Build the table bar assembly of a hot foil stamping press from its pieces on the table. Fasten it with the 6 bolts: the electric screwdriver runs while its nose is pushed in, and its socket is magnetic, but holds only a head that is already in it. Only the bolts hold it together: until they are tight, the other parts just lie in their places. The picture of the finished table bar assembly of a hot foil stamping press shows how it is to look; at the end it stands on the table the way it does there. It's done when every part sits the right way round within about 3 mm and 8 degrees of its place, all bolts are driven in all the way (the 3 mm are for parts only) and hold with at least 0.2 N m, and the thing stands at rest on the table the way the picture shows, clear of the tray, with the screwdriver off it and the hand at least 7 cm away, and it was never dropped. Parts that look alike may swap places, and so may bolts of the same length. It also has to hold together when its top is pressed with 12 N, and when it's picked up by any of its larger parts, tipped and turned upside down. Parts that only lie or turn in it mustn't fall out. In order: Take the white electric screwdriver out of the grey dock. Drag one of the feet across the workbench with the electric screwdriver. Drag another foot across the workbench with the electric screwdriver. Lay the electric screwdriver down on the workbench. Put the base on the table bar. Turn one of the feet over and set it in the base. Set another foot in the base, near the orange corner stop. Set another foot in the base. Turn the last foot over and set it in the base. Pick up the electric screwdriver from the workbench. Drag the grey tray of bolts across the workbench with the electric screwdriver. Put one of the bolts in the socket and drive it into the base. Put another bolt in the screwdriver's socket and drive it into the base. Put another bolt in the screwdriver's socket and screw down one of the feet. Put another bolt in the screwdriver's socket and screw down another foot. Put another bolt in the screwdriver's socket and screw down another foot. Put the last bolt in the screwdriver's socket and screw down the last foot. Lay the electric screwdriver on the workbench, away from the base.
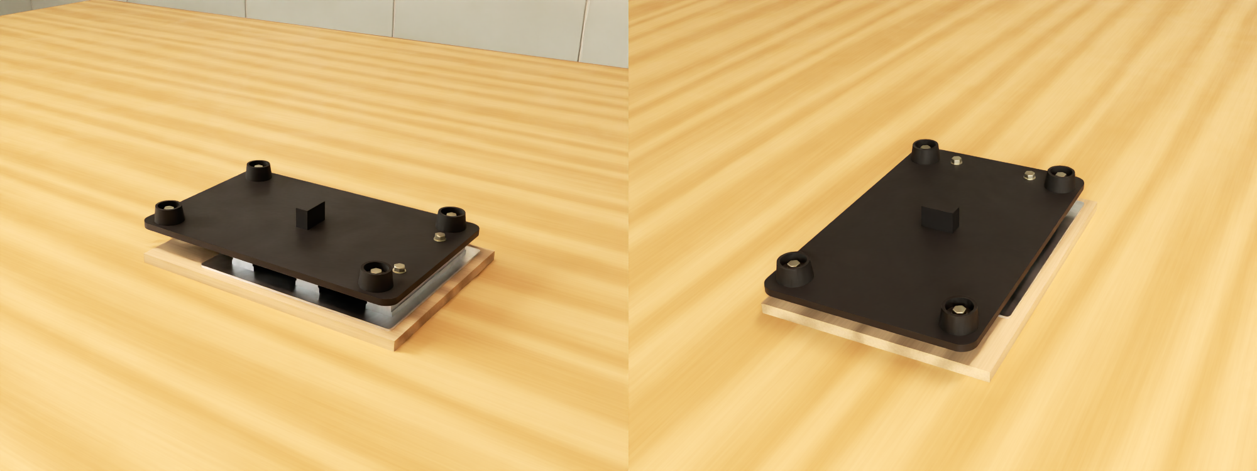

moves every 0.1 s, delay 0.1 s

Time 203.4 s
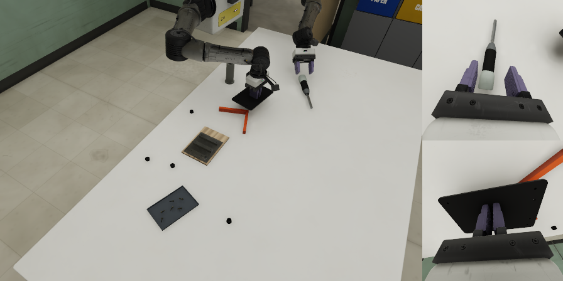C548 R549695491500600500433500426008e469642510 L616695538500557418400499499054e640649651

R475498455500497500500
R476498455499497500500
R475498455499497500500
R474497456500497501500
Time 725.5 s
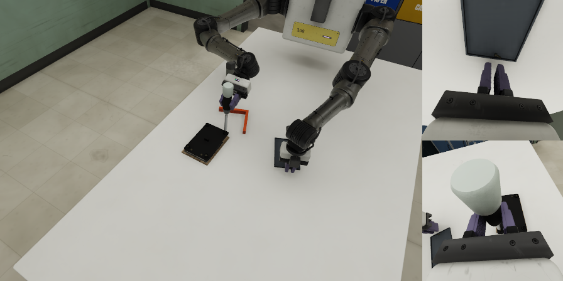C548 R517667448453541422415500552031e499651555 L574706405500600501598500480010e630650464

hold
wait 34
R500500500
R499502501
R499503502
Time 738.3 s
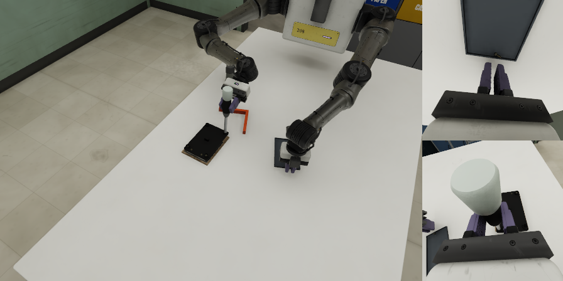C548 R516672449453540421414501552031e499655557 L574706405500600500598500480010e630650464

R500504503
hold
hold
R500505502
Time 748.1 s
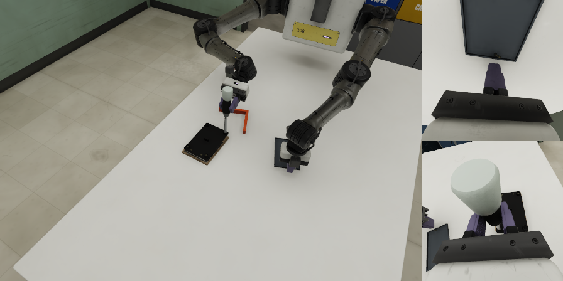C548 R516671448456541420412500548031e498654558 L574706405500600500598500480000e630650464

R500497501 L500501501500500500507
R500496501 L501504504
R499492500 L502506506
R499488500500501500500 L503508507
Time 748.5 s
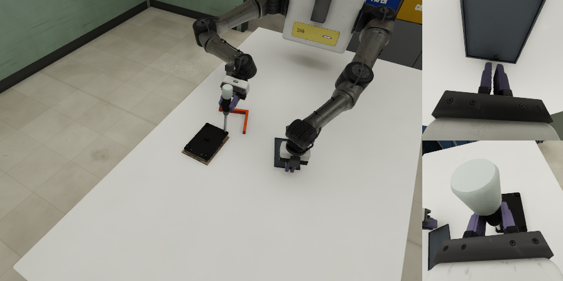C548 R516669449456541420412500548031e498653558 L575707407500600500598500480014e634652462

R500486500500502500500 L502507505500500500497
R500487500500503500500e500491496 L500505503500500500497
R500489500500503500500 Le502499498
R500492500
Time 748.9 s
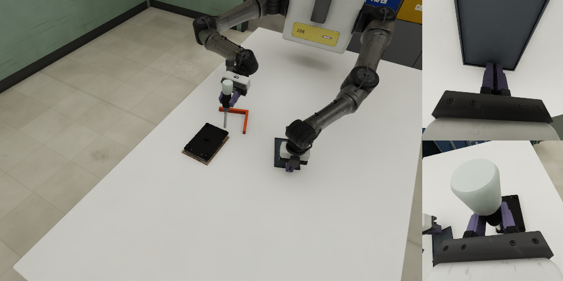C548 R516664449453541422414500551031e498650556 L575710408500600500598500480009e637654461

R500495499499501500500 L500499502500500500497
L501500506
L503502511
L503501514
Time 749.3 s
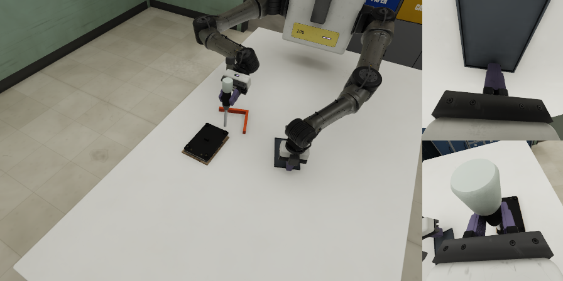C548 R516663448453540422414500552031e498650556 L575709411500600500598500480002e641654459

L502501514500500500497
L502501512
L502501508
L501501503500500500508
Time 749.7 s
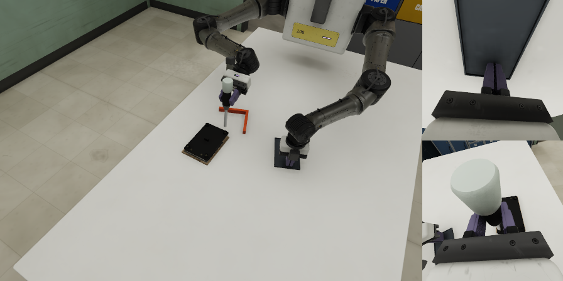C548 R516663449453540422414500552031e498650556 L576709416500600500598500481000e647655456

L501499500
L501495499
L499493493
R500499500 L496494485
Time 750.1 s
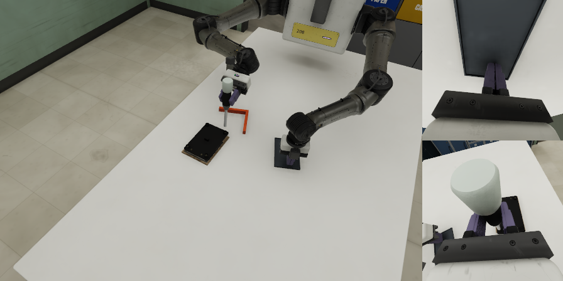C548 R516663449453540422414500552031e498650556 L577708415501600500598499481000e647654456

L495495484
L497496488
L499498493
hold
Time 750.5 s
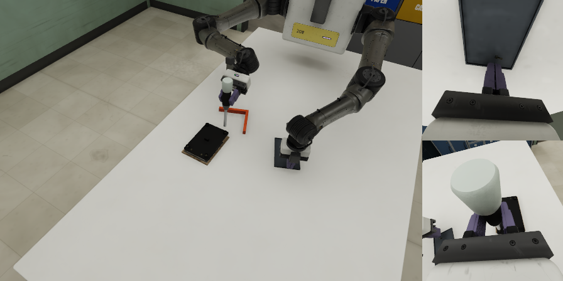C548 R516663449453540422414500552031e498650556 L575706410500600500598500481000e641652459

L500500499500500500500
hold
hold
hold
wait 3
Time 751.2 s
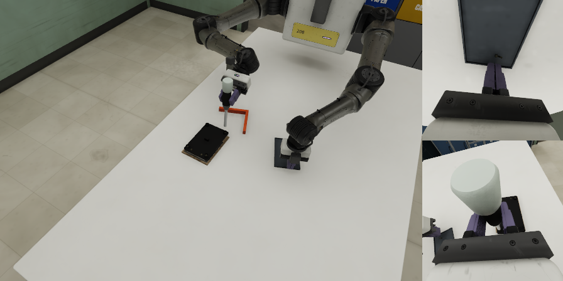C548 R516663449453540422414500552031e498650556 L576706409500600500598500481000e640652459

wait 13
L500500500500499500500
L500500500500497500500
L500500500499494500508
L501500500498488500500
L503500501497481500509
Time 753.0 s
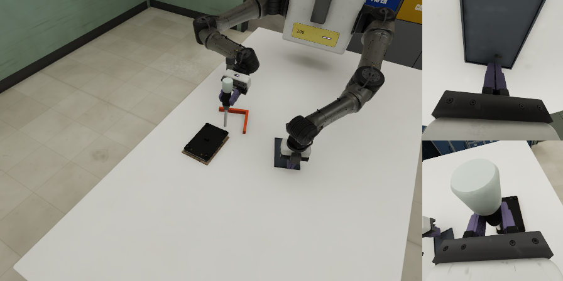C548 R516663449453540422414500552031e498650556 L576706409500600499599499487000e642652458

L505500501495476500500
L505500502495473500500e512499495
L505500502495471499500
L504499502495470498500
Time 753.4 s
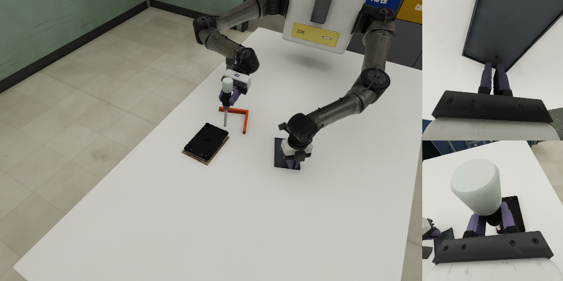C548 R516663449453540422414500552031e498649556 L578707410502600493597499524008e646652456

L503500502495470498500
L504499502496470498500
L505499502496470497500
L505499503496471496500e494497502
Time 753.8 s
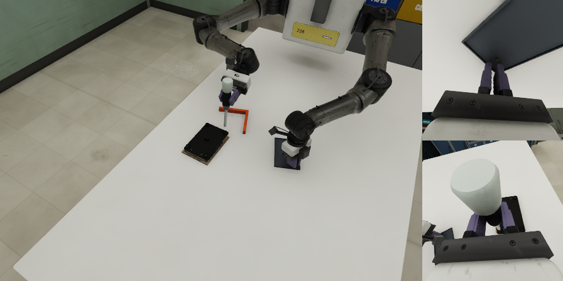C548 R516663449453540422414500552031e498649556 L580706411510599489577500564008e646653457

L504499503497471496500
L504499503498471496500
L504500503498475496500
L504499503498480496500
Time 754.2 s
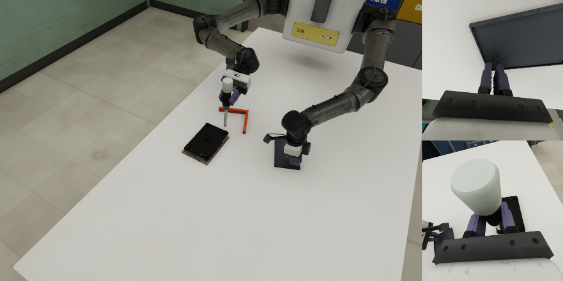C548 R516663449453540422414500552031e498649556 L582706413521597492540499592008e642653458

L503499502499487498500
L502500501500492499500
L501500500500496499500
hold
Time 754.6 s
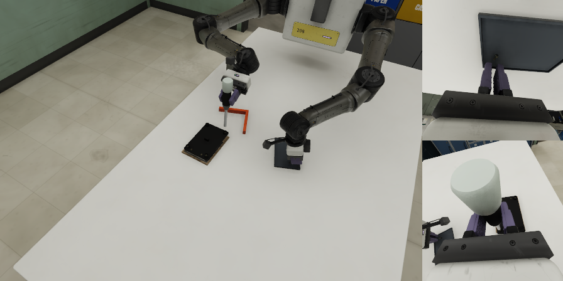C548 R516663449453540422414500552031e498649556 L583706413524597494526499596008e641653459

hold
hold
hold
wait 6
L499502500
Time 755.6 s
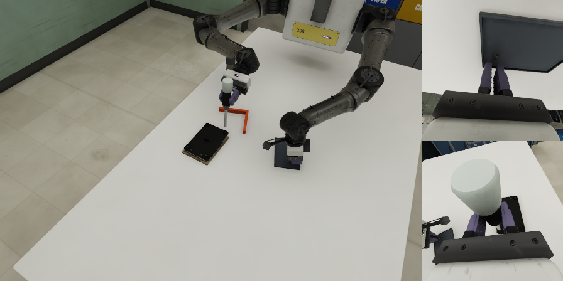C548 R516663449453540422414500552031e498649556 L583706413525597494526499597008e641653459

L499505500
L499508500
L500509500499500501500
L500508500
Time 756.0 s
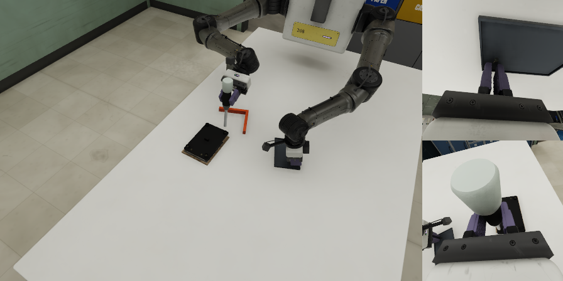C548 R516663449453540422414500552031e498649556 L583709414524597494526500597008e640654460

hold
hold
L500501500500500500497
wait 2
L500501500500500500508
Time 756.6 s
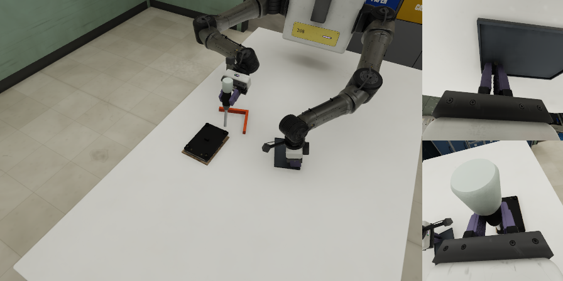C548 R516663449453540422414500552031e498649556 L583710414524597493526500597008e641655459

L500501500500500500497
hold
hold
hold
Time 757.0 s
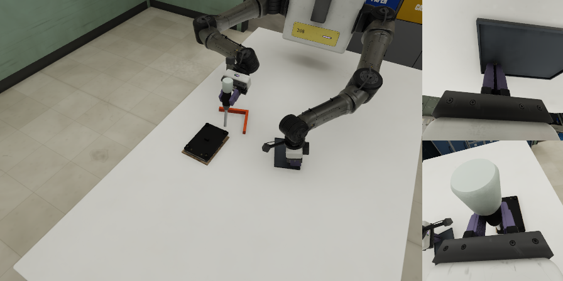C548 R516663449453540422414500552031e498649556 L583710414524597494526500596003e641655459

hold
hold
hold
hold
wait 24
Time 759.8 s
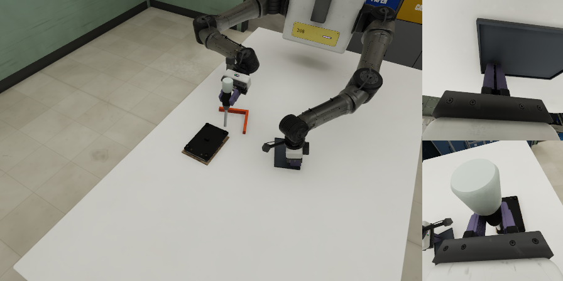C548 R516663449453540422414500552031e498649556 L583710414524597493526500597002e641655459

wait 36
L500500500
L500497500
L500492500
L493488501
L485487503
L484495504
